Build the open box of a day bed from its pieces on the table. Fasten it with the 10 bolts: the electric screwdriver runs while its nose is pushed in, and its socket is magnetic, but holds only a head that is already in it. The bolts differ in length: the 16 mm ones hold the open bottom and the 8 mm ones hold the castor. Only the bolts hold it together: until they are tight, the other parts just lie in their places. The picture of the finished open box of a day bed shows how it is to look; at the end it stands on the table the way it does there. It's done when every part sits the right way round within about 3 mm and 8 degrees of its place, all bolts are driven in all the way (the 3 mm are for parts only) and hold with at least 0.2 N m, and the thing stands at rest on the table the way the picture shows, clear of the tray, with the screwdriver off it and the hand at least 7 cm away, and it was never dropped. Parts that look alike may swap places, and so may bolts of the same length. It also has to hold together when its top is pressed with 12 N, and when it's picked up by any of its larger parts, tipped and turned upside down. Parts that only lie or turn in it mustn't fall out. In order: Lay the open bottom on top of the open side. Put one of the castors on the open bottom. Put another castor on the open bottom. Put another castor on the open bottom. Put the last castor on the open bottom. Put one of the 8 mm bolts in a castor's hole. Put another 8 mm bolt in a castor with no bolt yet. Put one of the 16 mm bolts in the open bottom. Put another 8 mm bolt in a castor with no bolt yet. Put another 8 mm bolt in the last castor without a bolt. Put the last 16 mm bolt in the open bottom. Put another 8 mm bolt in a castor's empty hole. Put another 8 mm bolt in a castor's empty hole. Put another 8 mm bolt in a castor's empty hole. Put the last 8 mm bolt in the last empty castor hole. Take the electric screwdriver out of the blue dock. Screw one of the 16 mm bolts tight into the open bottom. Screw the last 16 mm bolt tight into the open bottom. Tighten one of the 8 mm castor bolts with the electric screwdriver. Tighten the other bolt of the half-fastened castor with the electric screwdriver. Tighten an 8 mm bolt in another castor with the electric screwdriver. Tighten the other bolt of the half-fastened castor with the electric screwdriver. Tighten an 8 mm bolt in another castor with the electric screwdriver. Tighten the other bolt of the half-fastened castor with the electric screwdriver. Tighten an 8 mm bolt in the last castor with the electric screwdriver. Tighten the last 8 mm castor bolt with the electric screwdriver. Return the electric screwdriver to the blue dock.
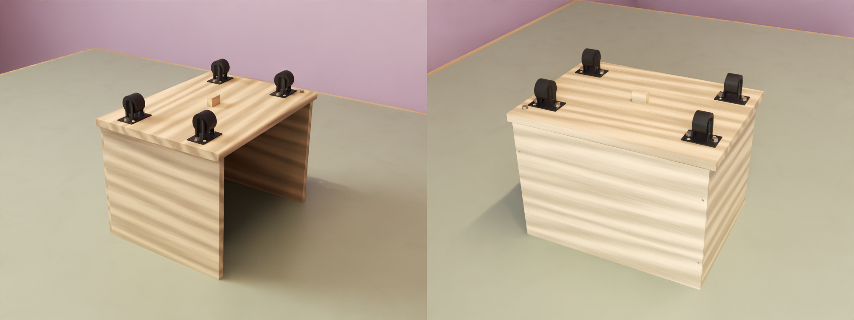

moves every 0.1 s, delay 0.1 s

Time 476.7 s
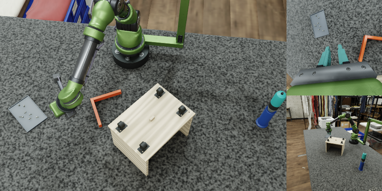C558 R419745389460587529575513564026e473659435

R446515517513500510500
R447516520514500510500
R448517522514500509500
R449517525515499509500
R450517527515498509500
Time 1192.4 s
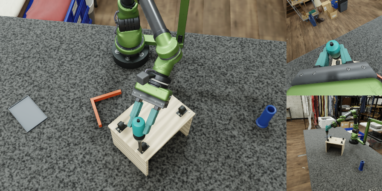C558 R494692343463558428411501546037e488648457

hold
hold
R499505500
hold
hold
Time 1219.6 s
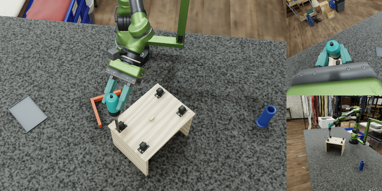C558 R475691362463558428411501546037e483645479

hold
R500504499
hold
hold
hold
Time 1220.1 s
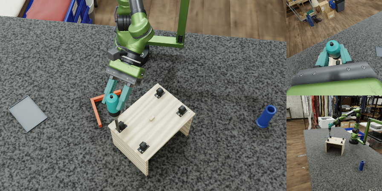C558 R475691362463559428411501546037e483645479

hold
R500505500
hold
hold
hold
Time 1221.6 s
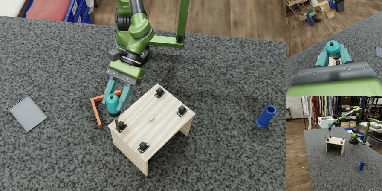C558 R475692362463559428411501547037e483645479

hold
hold
hold
hold
hold
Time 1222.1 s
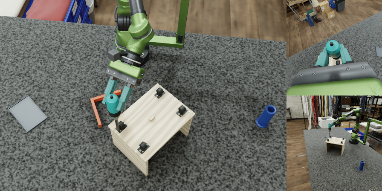C558 R475692362463559428411501546037e483645479

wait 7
R500501500
R500499500
R500499500500499500500
R500500500500498500500
R500498500500498500500
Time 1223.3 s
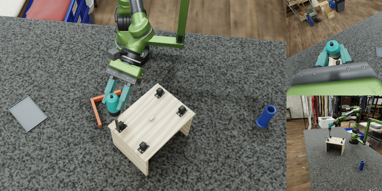C558 R476691362463558428411501546037e483645479

R499496499500498500500
R500494500
R500492500
R501494500500500500500
hold
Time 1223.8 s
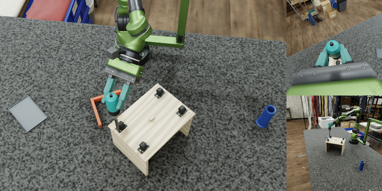C558 R475690362465559427410501544037e483645480

hold
hold
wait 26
R499497500
R499494499
R498487499
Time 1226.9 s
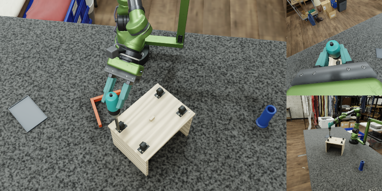C558 R475689362465559427410501544037e483645480

R499480500
R500473500
R500470501
R502473504
R507481507499502500500
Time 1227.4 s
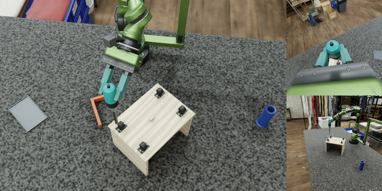C558 R475677362465559427410501544036e483645480

R511497509
R512514511500502500500
R509521510
R507518506
R504511503
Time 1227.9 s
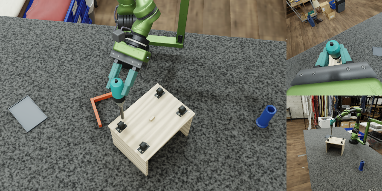C558 R480680367463559428411501546036e483645484

hold
hold
hold
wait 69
R499503502498501500500
R498508505496501499500
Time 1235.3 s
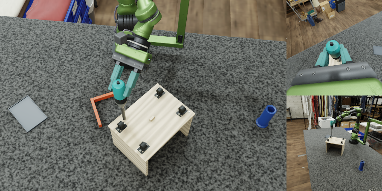C558 R481682367463559428411501546036e483645484

R497512507496500498500
R496514508495500497500
R496513506
R496508502
R498503500500500500500
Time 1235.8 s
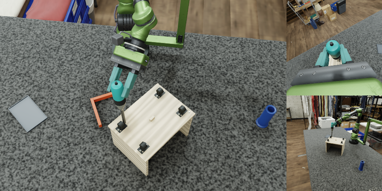C558 R479689370465555424412507546036e483645489

hold
hold
R500499500
hold
R500499500499500500500
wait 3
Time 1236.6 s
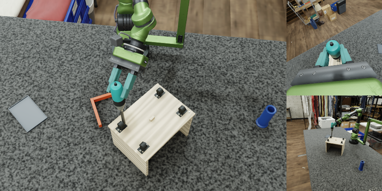C558 R478689370465555424412508546036e483645489

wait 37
R500500500
R500501499
R500502499
R500502500
R501502500
R501503500
hold
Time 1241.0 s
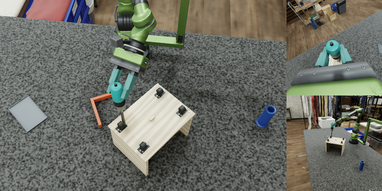C558 R479690370465554424412508546036e483645489

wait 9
R500502500
R500500500
R500499501
hold
R500501500
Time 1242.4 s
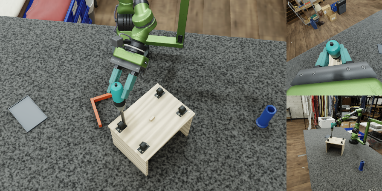C558 R479690370465554424412508546036e483645489

R500502500
R500503500
hold
R500503500
hold
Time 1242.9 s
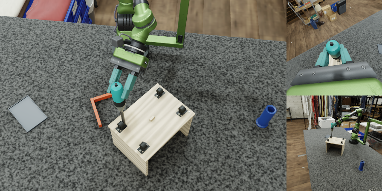C558 R479690370465554424412508546036e483645489

hold
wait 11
R500501499
R500500499
R499499500
R499499500
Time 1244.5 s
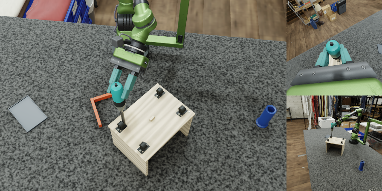C558 R479690370465554424412507546036e483645489

R500498499
R501498499501500501500
R504498497502500502500
R506499495503500504500
R506500495503500504500
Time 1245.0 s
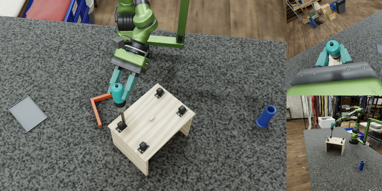C558 R479690369464556425412505547036e483645487

R505501496502500503500
R503501497
R501502499
R500503500
R500505500
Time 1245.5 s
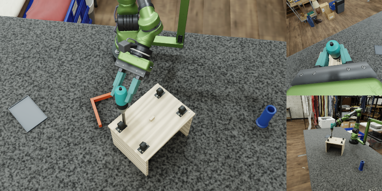C558 R481690368461557427412500547036e484645483

R500505499
R500506499500500499500
hold
hold
hold
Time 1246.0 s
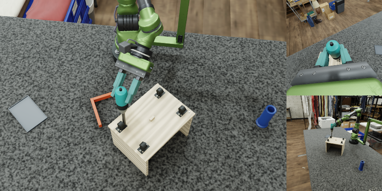C558 R481691368461557427411499547036e484645483

hold
hold
hold
hold
hold
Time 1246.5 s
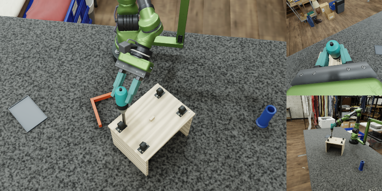C558 R481691368461557427411499547036e484645483

hold
hold
hold
hold
hold
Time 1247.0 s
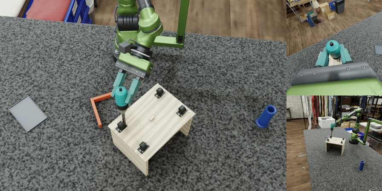C558 R481691368461557427411499547036e484645483

hold
hold
R499504500
hold
hold
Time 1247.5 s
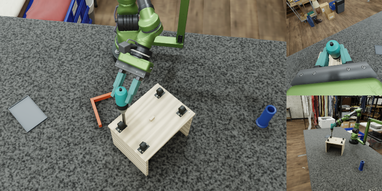C558 R481691368462557427411500546036e484645483

R500504499
hold
hold
R500505500
hold
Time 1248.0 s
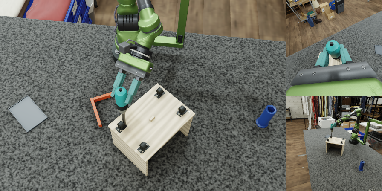C558 R481692368461557427412500547036e484645483

hold
hold
R500505499
hold
hold
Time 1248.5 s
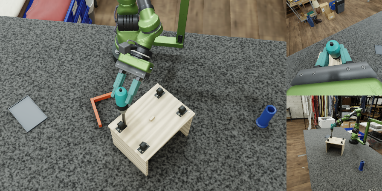C558 R481692367461557427411500547036e484645483

hold
R499504500
hold
hold
hold
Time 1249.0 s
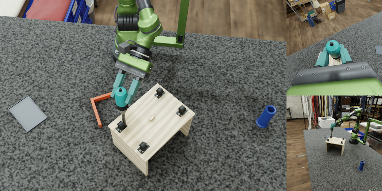C558 R481692368462557427411500546036e484645483

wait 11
R500503499
R500501499
R500500500500499500500
R500500500500498499500
R500499500500498499500
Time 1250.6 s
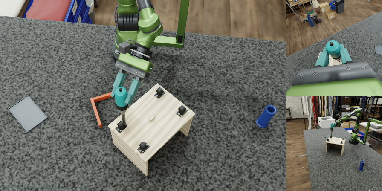C558 R481691367462557427411499546036e484645483

R500498500500498500500
R500496500
R500493500
R500492500
hold
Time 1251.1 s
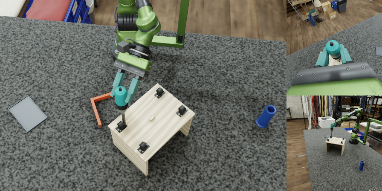C558 R481690367464557426410500544036e484645484

R500498500
hold
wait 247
R500498501
R501496501
R502492501
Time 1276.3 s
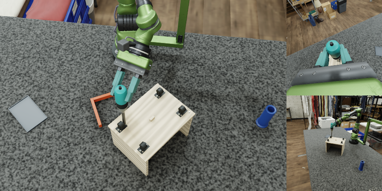C558 R481689368464557426410500544036e484645485

R502484500
R507479498500498500500
R518481492500496501500
R532487487500493502500
R545494483500491503500
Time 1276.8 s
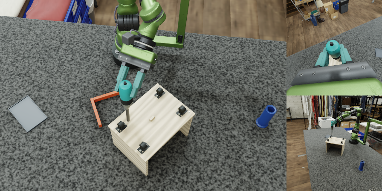C558 R487681365466557425408499540036e484645484

R553499483500489503500
R556502485500488503500
R556503487500488502500
R557503490500489502500
R558503494500489501500
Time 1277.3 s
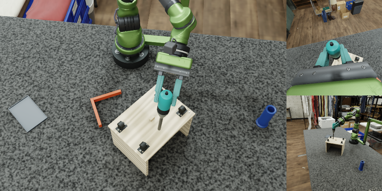C558 R515681357479557420402494521036e486645471

R558505497500489501500
R557507499500489501500
R557508503500489500500
R557508507500489499500
R558509510500489499500
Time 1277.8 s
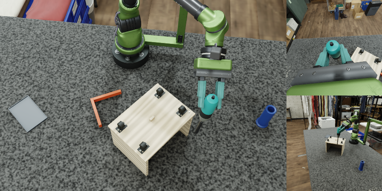C558 R547685357495557418400492501036e493648459

R557510512500489500500
R557511515500489499500
R555511518500489499500
R553510520500490499500
R552510523501490498500
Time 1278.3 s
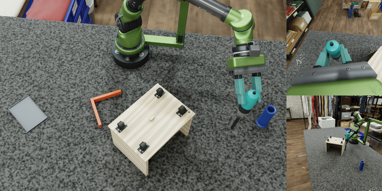C558 R577691365512557419402494481036e502653451

R550510526501490498500
R548511529501490498500
R547512532501490498500
R545514532501490497500
R540516530500492497500
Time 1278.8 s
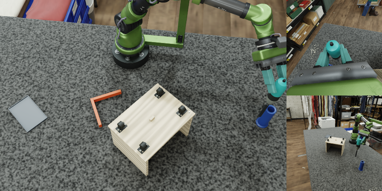C558 R604698380528558424407498463036e513658449

R530519525500494498500
R518524516500496499500
R508530507500498499500
R503537502e505507492
R500540501
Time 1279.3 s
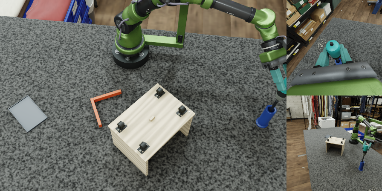C558 R615711389536558427410501456036e520661449

R499540500
R499536501
R500528501
R501518502
R501510502
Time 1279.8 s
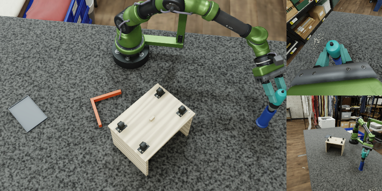C558 R615730390536558427410501456036e524666446

R500505501
hold
hold
R499500500
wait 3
R499501500500500501523
hold
hold
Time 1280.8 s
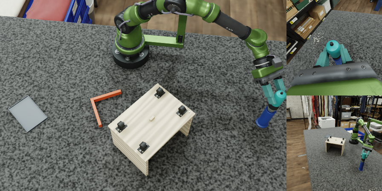C558 R616732390537557427410501456036e525667446

hold
hold
hold
R500500501
R499498504
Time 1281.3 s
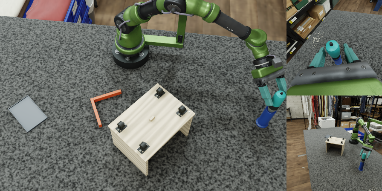C558 R615732390536558427410500456059e525667446

R496496509e494496500
R492491517e489492500
R489486522
R489481527
R489479527
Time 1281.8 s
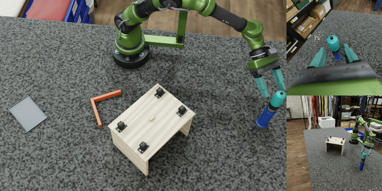C558 R612728398536558427410500456059e521663447

R491483520
R494489512
R497495506
hold
hold
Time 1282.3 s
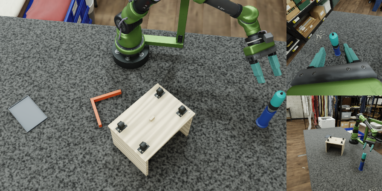C558 R608721406536558427410500456059e516657453

hold
hold
hold
hold
hold
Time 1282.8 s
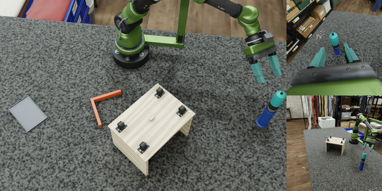C558 R608721406536558427410500456059e516657453

hold
hold
hold
hold
hold
